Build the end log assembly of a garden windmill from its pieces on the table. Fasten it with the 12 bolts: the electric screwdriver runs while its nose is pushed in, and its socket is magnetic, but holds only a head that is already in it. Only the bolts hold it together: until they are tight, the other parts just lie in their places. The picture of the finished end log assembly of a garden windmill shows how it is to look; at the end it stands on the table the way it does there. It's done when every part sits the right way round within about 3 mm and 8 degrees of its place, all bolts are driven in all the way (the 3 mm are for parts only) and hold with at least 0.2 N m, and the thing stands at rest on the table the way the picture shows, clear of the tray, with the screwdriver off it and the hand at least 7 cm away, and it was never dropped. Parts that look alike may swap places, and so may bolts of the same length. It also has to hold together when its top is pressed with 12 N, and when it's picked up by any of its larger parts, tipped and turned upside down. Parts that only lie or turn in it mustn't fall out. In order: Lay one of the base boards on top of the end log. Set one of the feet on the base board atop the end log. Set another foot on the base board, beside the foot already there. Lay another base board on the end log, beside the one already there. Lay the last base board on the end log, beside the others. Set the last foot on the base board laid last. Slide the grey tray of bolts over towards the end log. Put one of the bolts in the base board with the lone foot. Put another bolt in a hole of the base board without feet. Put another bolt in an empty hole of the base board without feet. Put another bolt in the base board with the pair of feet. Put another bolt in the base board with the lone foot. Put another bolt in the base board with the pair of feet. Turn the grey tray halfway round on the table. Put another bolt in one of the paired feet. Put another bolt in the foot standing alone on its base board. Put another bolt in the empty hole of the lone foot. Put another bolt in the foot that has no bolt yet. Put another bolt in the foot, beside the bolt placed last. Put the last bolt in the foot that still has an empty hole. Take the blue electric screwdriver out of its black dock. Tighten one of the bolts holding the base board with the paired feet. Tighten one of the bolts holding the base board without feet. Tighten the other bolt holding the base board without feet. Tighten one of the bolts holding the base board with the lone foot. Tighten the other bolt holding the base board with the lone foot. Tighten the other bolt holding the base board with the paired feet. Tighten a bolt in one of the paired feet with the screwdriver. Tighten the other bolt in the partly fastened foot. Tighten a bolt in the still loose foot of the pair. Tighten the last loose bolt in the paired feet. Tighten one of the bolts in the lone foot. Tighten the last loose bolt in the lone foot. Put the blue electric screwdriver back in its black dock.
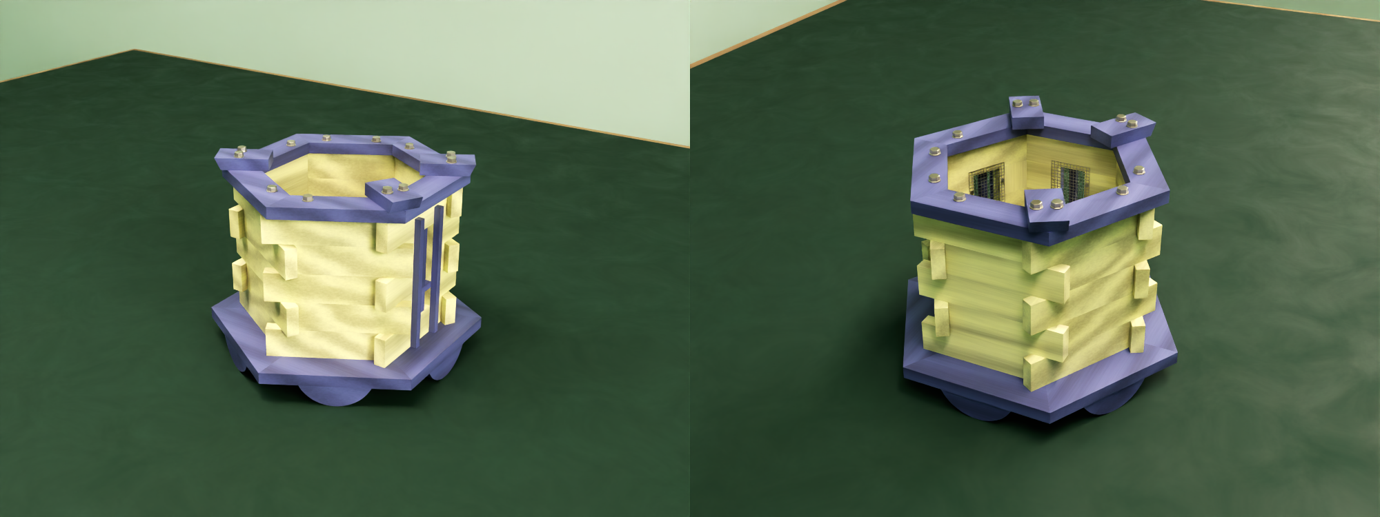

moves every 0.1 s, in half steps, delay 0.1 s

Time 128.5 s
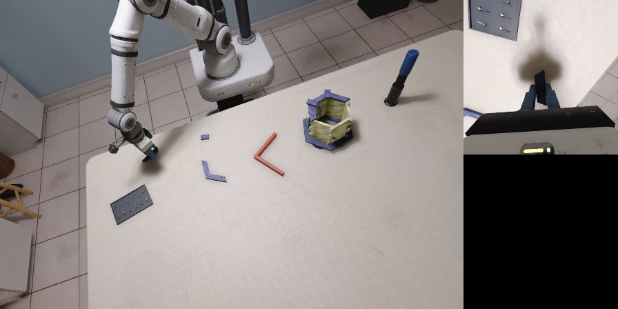C558 R388723388498600498421500561019e421597445

R606480503501466498500
R606480503501468498500
R606478503501468498500
R606478503501468498500
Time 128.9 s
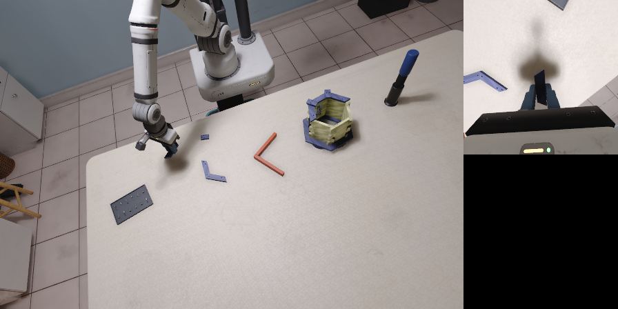C558 R412719389499600498408500540019e434591449

R608480504501468498500
R608480504501468498500
R606480503499466497500
R606480503498466499500
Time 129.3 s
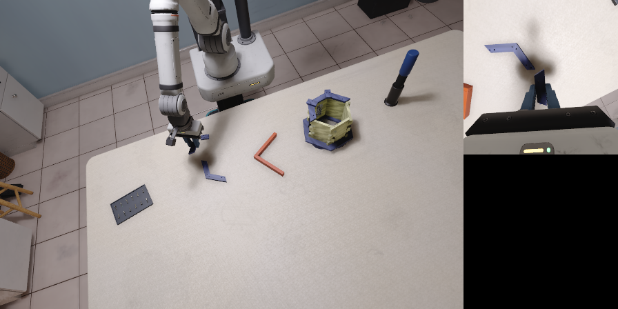C558 R436714390499600498401500517019e445587453

R605480502500468500500
R606480500501468498500
R606480500501466498500
R607480501501466498500
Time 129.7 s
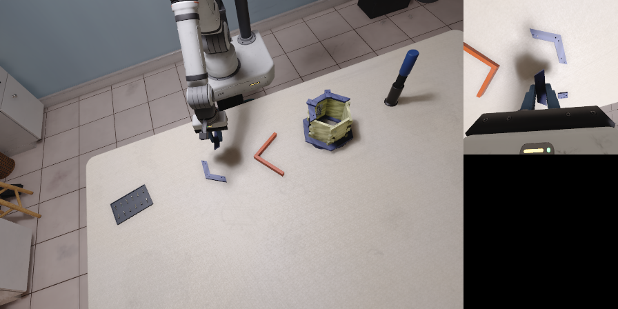C558 R458710392499600498400499492019e454585457

R609480502501468498500
R608478504501468498500
R608478504499468497500
R609478502499468497500
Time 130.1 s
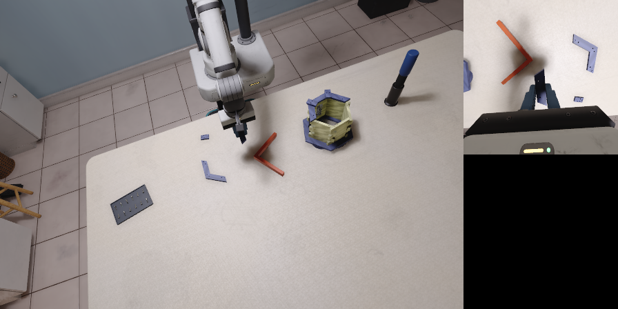C558 R482706393500600498405500468019e461585460

R607480501501466498500
R608480500501466498500
R610478500501468498500
R609478502501468498500
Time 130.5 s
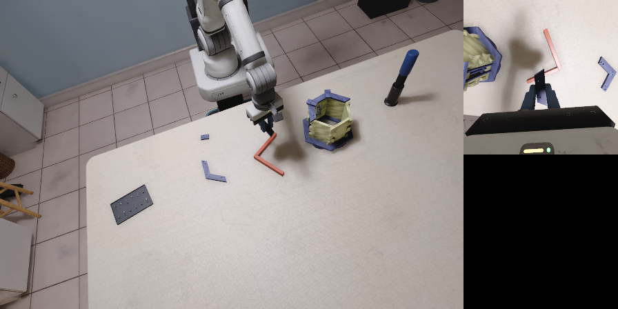C558 R505701394501600499416500446019e470586460

R608480504500468500500
R608480504500468500500
R608484504501466498500
R606488503501468498500
